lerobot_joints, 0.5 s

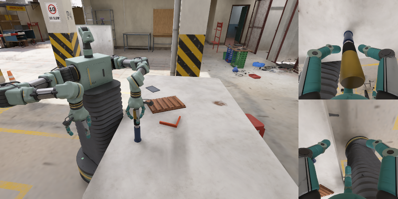R joints 103 66 -97 118 -120 111 20, 411 -340 169, -1 0 -100, -100 7 1, 96, tips 0 -56 147, 48 28 147, -49 28 147. L joints 99 -4 -99 59 -110 105 -7, 555 -76 169, -1 0 -100, 80 -60 0, 47, tips 0 35 145, 26 -14 144, -26 -15 144. Torso joints 300. Base. Camera 1095 -630 702, -55 69 -47, 78 62 0
{"right_j1.pos": 102.6, "right_j2.pos": 66.0, "right_j3.pos": -97.5, "right_j4.pos": 118.1, "right_j5.pos": -119.7, "right_j6.pos": 111.0, "right_j7.pos": 19.7, "right_grip.pos": 67, "right_thumb_x.pos": 0.0, "right_thumb_y.pos": -55.9, "right_thumb_z.pos": 146.6, "right_index_x.pos": 48.4, "right_index_y.pos": 27.6, "right_index_z.pos": 146.8, "right_middle_x.pos": -48.7, "right_middle_y.pos": 27.7, "right_middle_z.pos": 146.8, "left_j1.pos": 99.2, "left_j2.pos": -4.2, "left_j3.pos": -98.8, "left_j4.pos": 59.5, "left_j5.pos": -109.9, "left_j6.pos": 104.8, "left_j7.pos": -7.3, "left_grip.pos": 33, "left_thumb_x.pos": 0.0, "left_thumb_y.pos": 35.4, "left_thumb_z.pos": 144.6, "left_index_x.pos": 25.6, "left_index_y.pos": -14.1, "left_index_z.pos": 143.6, "left_middle_x.pos": -25.8, "left_middle_y.pos": -14.5, "left_middle_z.pos": 143.8, "t1.pos": 300.0, "forward.pos": 0.0, "left.pos": 0.0, "turn_left.pos": 0.0}

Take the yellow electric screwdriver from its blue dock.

{"right_j1.pos": 102.5, "right_j2.pos": 66.1, "right_j3.pos": -97.4, "right_j4.pos": 118.1, "right_j5.pos": -119.5, "right_j6.pos": 110.8, "right_j7.pos": 19.7, "right_grip.pos": 68, "right_thumb_x.pos": 0.0, "right_thumb_y.pos": -56.1, "right_thumb_z.pos": 146.6, "right_index_x.pos": 48.7, "right_index_y.pos": 27.7, "right_index_z.pos": 146.8, "right_middle_x.pos": -49.0, "right_middle_y.pos": 27.9, "right_middle_z.pos": 146.8, "left_j1.pos": 97.5, "left_j2.pos": -4.0, "left_j3.pos": -99.1, "left_j4.pos": 60.0, "left_j5.pos": -110.5, "left_j6.pos": 103.2, "left_j7.pos": -6.2, "left_grip.pos": 51, "left_thumb_x.pos": 0.0, "left_thumb_y.pos": 44.7, "left_thumb_z.pos": 146.8, "left_index_x.pos": 38.5, "left_index_y.pos": -22.2, "left_index_z.pos": 146.4, "left_middle_x.pos": -38.7, "left_middle_y.pos": -22.4, "left_middle_z.pos": 146.7, "t1.pos": 300.0, "forward.pos": 0.0, "left.pos": 0.1, "turn_left.pos": 0.0}
